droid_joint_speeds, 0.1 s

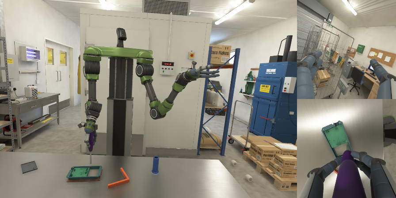R joints -20 0 115 -19 -79 -153, 498 -102 955, 1 0 -100, -99 15 -1, 19, tips 0 -17 145, 12 19 146, -12 20 146. L joints 41 25 126 41 -46 73, 565 605 1463, 59 77 23, 73 -64 25, 118, tips 0 68 145, 12 -67 146, -12 -67 147. Torso joints 699. Base. Camera 1471 210 1433, -98 4 -17, 3 100 6

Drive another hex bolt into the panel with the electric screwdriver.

[0.04, 0.00, -0.01, 0.03, 0.02, -0.03, 0.97, 0.000, 0.000, 0.000, 0.000, 0.000, 0.000, 0.000, 0.000, 0.000, 0.00, 0.00, 0.00, 0.00, 0.00, 0.00, 0.07, 0.000, 0.000, 0.000, 0.000, 0.000, 0.000, 0.000, 0.000, 0.000, 0.000, 0.000, 0.000, 0.00]
